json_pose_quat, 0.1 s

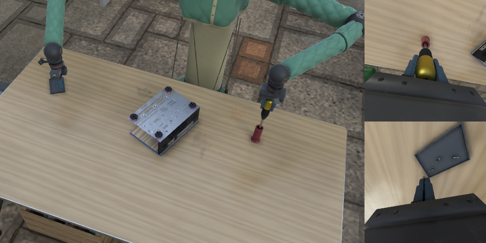R 752 -595 54, 11 9 -99, -95 -27 -13, 2. L 683 457 247, 0 0 -100, 1 -100 0, 37. Base. Camera 1972 364 1554, -62 -15 -77, -31 95 7
{"right": {"position": [0.752, -0.595, 0.054], "rotation": [0.070, -0.797, 0.599, -0.017], "gripper": 0.002}, "left": {"position": [0.683, 0.457, 0.247], "rotation": [0.000, -1.000, -0.004, 0.001], "gripper": 0.037}, "base": [0.000, 0.000, 0.000]}

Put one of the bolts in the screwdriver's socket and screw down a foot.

{"right": {"position": [0.755, -0.565, 0.060], "rotation": [0.137, -0.851, 0.507, -0.032], "gripper": 0.005}, "left": {"position": [0.686, 0.440, 0.286], "rotation": [0.001, -1.000, -0.003, 0.002], "gripper": 0.001}}
